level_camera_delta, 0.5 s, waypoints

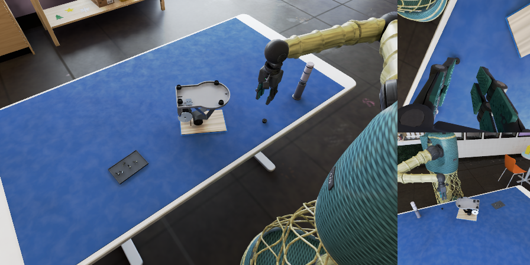R 293 788 813, 4 100 3, -76 1 65, 38. Base. Camera 981, 0 79 61, 100 0 0

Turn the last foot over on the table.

R518637501502534497500 B500500500
